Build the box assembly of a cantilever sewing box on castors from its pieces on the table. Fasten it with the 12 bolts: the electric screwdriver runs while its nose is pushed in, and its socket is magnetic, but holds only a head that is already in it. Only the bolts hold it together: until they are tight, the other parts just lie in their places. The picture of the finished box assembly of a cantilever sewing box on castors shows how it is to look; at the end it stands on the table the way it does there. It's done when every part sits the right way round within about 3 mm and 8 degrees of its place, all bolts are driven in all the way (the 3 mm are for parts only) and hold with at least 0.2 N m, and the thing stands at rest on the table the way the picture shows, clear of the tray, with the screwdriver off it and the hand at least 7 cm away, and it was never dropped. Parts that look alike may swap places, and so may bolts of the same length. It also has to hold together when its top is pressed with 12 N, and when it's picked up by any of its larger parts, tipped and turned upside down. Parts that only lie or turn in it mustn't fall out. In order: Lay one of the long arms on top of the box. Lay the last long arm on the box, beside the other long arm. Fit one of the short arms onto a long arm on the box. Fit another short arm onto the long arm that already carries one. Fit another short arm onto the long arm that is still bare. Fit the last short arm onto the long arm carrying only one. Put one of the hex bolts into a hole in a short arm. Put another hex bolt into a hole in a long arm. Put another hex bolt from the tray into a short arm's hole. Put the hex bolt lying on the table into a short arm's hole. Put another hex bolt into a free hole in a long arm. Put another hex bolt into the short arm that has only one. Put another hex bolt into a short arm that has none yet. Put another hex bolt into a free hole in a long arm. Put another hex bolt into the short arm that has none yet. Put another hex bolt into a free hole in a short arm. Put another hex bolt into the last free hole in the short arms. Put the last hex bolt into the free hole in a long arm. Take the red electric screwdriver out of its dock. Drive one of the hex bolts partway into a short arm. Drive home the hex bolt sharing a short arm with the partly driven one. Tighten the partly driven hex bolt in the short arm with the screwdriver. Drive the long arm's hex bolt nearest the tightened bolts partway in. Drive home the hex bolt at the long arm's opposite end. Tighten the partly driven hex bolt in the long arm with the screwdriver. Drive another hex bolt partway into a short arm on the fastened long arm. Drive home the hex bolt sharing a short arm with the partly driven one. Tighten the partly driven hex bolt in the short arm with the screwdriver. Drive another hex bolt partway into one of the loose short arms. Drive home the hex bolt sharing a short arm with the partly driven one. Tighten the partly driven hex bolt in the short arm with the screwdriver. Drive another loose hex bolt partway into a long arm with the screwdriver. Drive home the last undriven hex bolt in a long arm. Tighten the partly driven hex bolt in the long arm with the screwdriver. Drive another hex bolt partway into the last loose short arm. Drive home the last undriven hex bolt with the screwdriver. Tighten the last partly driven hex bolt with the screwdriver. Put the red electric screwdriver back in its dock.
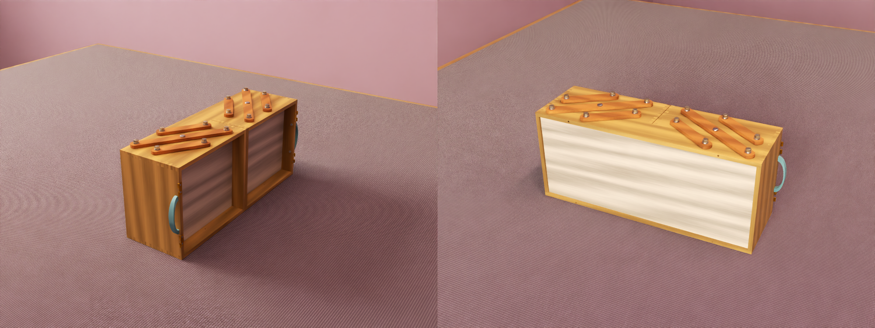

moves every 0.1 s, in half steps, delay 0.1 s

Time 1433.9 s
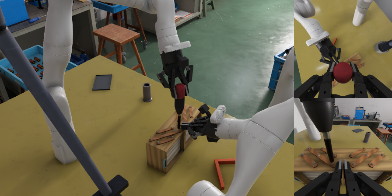C537 R528699475423536552556500583004e594595411 L523656471522586455409501459036e435562486

L458486483
L444488478
L437490474
L431492472
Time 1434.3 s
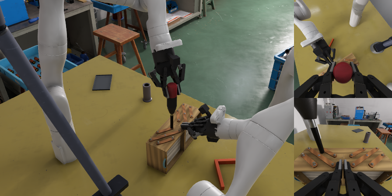C537 R528699475423536552556500583004e594595411 L514653467522586455409501459036e426559483

L429494474
R500508497 L441494478
R500510497 L455494483
L470496490
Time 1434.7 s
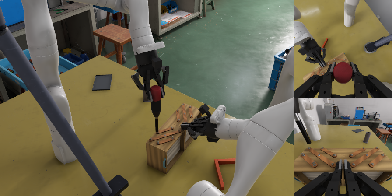C537 R528699475423536552556500583003e594595411 L501652462523586455409502458036e412558477

L482498494
L492498497
L495498496
hold
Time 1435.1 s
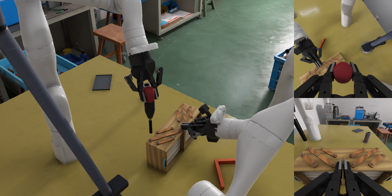C537 R528699475423536552556500583004e594595411 L496652460522586455409501458036e408558475

L498500499
hold
R500508497
hold
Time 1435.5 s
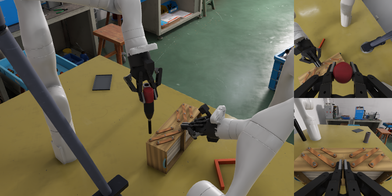C537 R528699475423536552556500583004e594595411 L496652460522586455409501459036e408558475

hold
hold
hold
hold
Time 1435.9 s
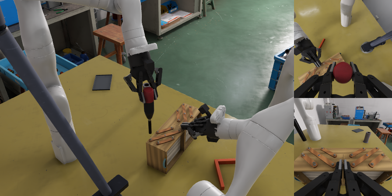C537 R528699475423536552556500583004e594595411 L496652460522586455409501459036e408558475

hold
hold
R500510497
hold
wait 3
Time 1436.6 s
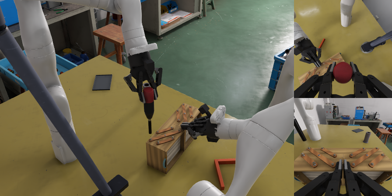C537 R528699475423536552556500583004e594595411 L496652460522586455409501459036e408558475

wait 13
R500508497
hold
hold
hold
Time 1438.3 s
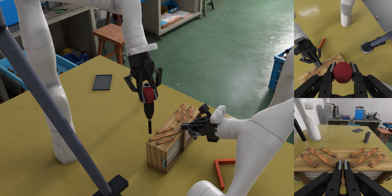C537 R528699475423536552556500583004e594595411 L496652460522586455409501459036e408558475

hold
hold
hold
hold
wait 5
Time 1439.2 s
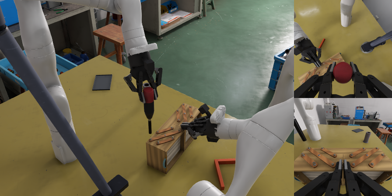C537 R528699475423536552556500583004e594595411 L496652460522586455409501459036e408558475

R500510497
hold
hold
hold
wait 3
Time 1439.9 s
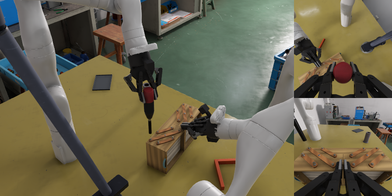C537 R528699475423536552556500583003e594595411 L496652460522586455409501459036e408558475

hold
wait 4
L500502500
L502508501
R500508497 L500514500
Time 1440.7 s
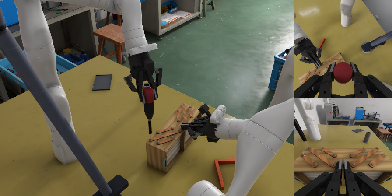C537 R528699475423536552556500583004e594595411 L496652460522586455409501459036e408558475

R500510497 L500514500
L500512500
L500512503
L499512502
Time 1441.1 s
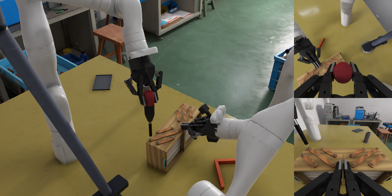C537 R528699475423536552556500583004e594595411 L496655460522586455409501459036e409558476

L500512500
L500512500
L500512500
R500508497 L500508500
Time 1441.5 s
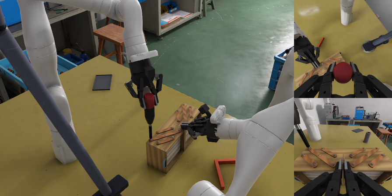C537 R528699475423536552556500583004e594595411 L496658460522586455409501459036e410558476

R500510497
hold
hold
hold
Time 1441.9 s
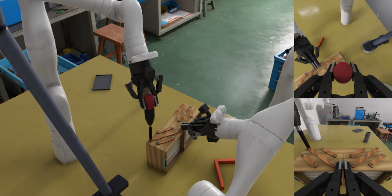C537 R528699475423536552556500583004e594595411 L496659460522586454409501459036e411558477

hold
hold
L500502500
L499504502
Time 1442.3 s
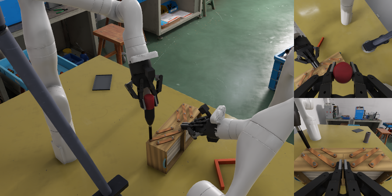C537 R528699475423536552556500583004e594595411 L496659460522586454409501459036e411558477

L499506502
L499508502
hold
L500508500
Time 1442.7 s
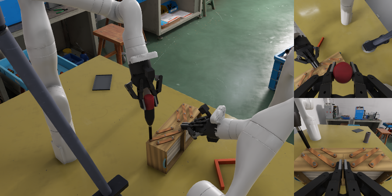C537 R528699475423536552556500583004e594595411 L496659460522586454409501459036e411558477

L500508500
L500508500
hold
L500508500
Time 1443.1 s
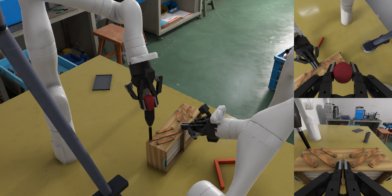C537 R528699475423536552556500583004e594595411 L496660460522586454409501459036e411558477

L500508500
R500508497 L500508500
L500508500
hold
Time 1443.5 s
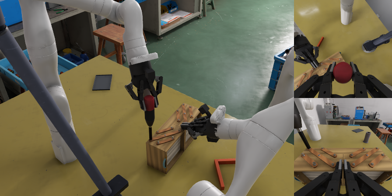C537 R528699475423536552556500583004e594595411 L496660460522586454409501459036e411558477

hold
hold
hold
hold
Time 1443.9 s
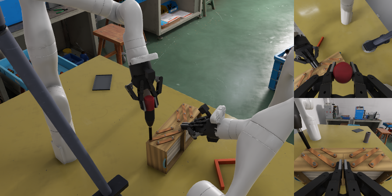C537 R528699475423536552556500583004e594595411 L496660460522586454409501459036e411558477

hold
hold
L497506500
hold
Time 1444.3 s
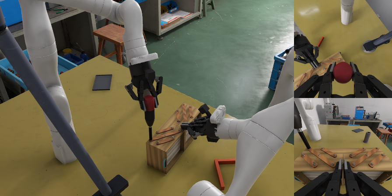C537 R528699475423536552556500583004e594595411 L496660460522586454409501458036e411558477

hold
L500506500
hold
L500504500
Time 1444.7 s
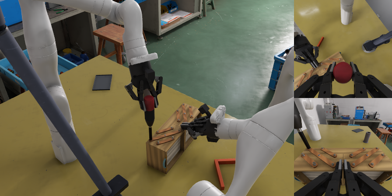C537 R528699475423536552556500583004e594595411 L496661460522586454409501458036e411558477

L500498500
L500494500
hold
R501506498
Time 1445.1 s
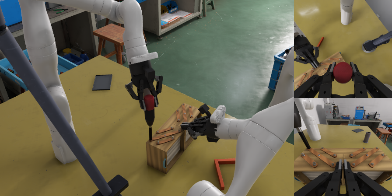C537 R528699475423536552556500583004e594595411 L496660460522586454409501459036e411558477

R500510497
hold
hold
hold
hold
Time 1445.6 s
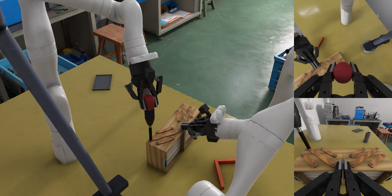C537 R528699475423536552556500583004e594595411 L496660460522586454409501459036e411558477

hold
hold
hold
hold
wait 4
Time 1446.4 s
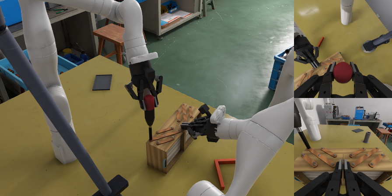C537 R528699475423536552556500583004e594595411 L496660460522586454409501459036e411558477

hold
R501506498
R500510497
hold
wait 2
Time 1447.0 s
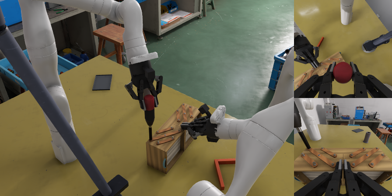C537 R528699475423536552556500583004e594595411 L496660460522586454409501459036e411558477

hold
hold
hold
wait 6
R500508497 L500496500
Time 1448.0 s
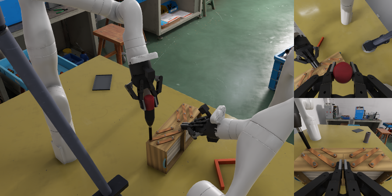C537 R528699475423536552556500583004e594595411 L496660460522586454409501459036e411558477

L500492500
R501506498 L500484500
R500508497 L500474500
L504472498
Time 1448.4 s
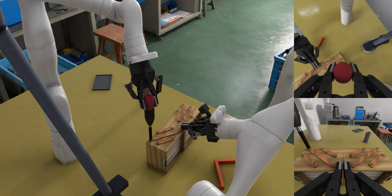C537 R528699475423536552556500583004e594595411 L496659460522586454409501458036e410558476

R501506498 L509474494
R500510497 L520476487
R501508498 L525480481
L527486481
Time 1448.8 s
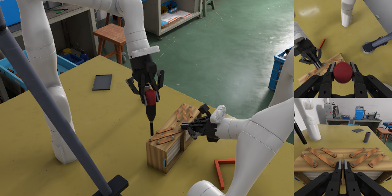C537 R528699475423536552556500583004e594595411 L498653459522586455409501459036e410558476

L525490484
L516494489
L508498496
hold
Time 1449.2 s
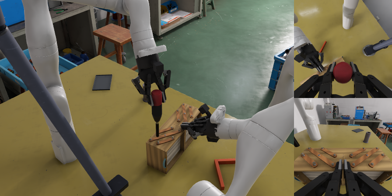C537 R528699475423536552556500583004e594595411 L503651455522586455409501459036e413558477

R500510497
hold
hold
hold
R500508497
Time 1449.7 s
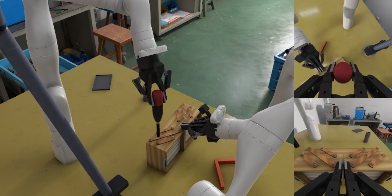C537 R528699475423536552556500583004e594595411 L503652455522586455409501459036e413558477

hold
hold
R501510498
hold
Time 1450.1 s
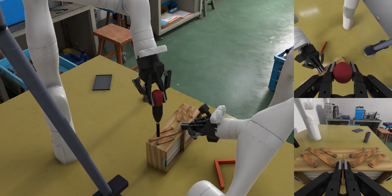C537 R528699475423536552556500583004e594595411 L503651455522586455409501459036e413558477

hold
hold
hold
R501508498
hold
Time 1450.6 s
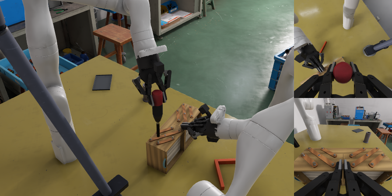C537 R528699475423536552556500583003e594595411 L503651455522586455409501459036e413558477

hold
hold
R500510497
hold
hold
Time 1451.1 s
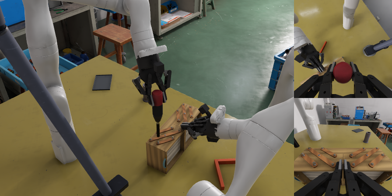C537 R528699475423536552556500583004e594595411 L503652455522586455409501459036e413558477

hold
hold
hold
hold
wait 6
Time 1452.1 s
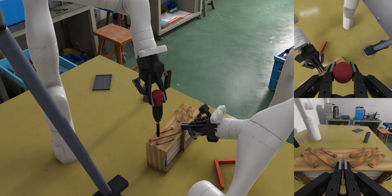C537 R528699475423536552556500583004e594595411 L503651455522586455409501459036e413558477

hold
hold
hold
hold
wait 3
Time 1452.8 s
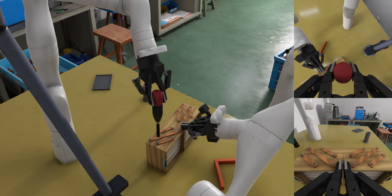C537 R528699475423536552556500583004e594595411 L503651455522586455409501459036e413558477

hold
hold
hold
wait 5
R501508498
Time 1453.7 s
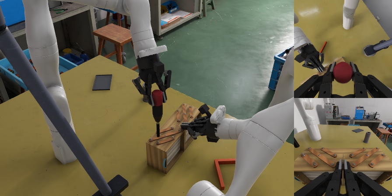C537 R528699475423536552556500583004e594595411 L503651455522586455409501459036e413558477

R500510497
hold
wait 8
L500498500500502500500
L500498500500508500500
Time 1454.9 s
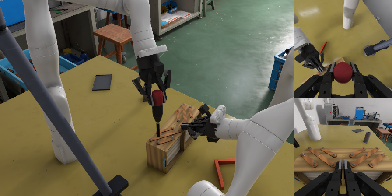C537 R528699475423536552556500583004e594595411 L503651455522586455409501459036e413558477

L500498500500514500500
L498498499500520500500
L498498499500526500500
R501508498 L500498500500532500500
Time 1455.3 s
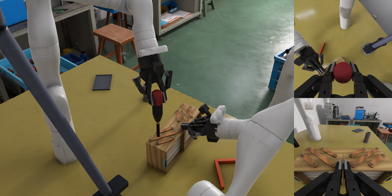C537 R528699475423536552556500583003e594595411 L503651455518586453406501467036e416558479

R500510497 L499498502500536500500
R500508497 L499498502500538500500
R500510497 L498498499500534500500
L498498499499530502500
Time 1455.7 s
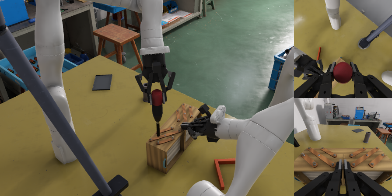C537 R528699475423536552556500583003e594595411 L503651455506587450400502492036e425559482

L498498499499522502500
L500500500500514500500
L500498500500508500500
hold
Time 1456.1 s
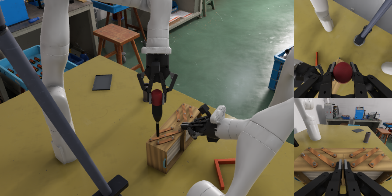C537 R528699475423536552556500583004e594595411 L502651454497586450400501509036e431561484

L500498500500500500500
R501508498
R500510497
hold
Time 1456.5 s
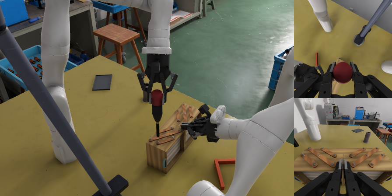C537 R528699475423536552556500583004e594595411 L502651454496586450400501510036e431561484

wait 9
R501508498
R500510497
hold
hold
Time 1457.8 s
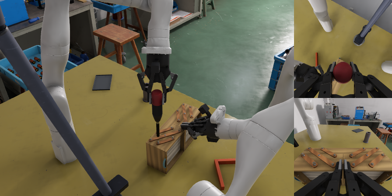C537 R528699475423536552556500583004e594595411 L502651454496586450400501510036e431561484

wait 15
R501508498
hold
R500510497
hold
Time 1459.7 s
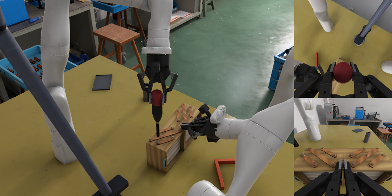C537 R528699475423536552556500583004e594595411 L502651454496586450400501510036e431561484

hold
hold
hold
hold
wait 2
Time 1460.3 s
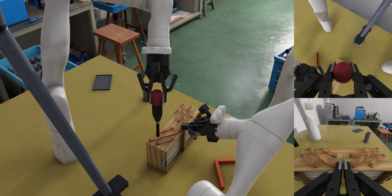C537 R528699475423536552556500583003e594595411 L502651454496586450400501510036e431561484

hold
hold
hold
hold
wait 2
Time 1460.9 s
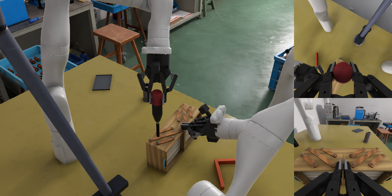C537 R528699475423536552556500583004e594595411 L502651454496586450400501510036e431561484

L500504500
L500510500
L500512500
L500512503
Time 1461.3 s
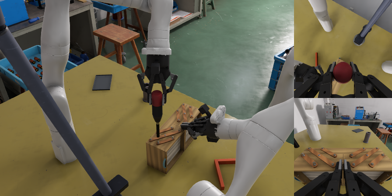C537 R528699475423536552556500583004e594595411 L502652454496587450400501510036e431561484

L500512503
L499514502
L500512500
L500512500
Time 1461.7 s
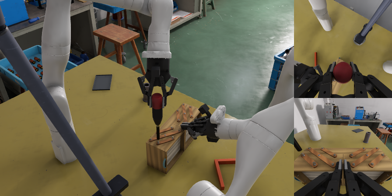C537 R528699475423536552556500583004e594595411 L502655455496586450400501510036e432561484

R501508498 L500512500
R500512497 L499512502
hold
R500510497
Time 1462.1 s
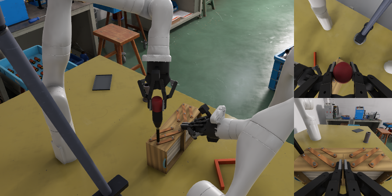C537 R528699475423536552556500583004e594595411 L502658454496586450400502510036e433561485

L500498500
R501508498
R500510497
hold
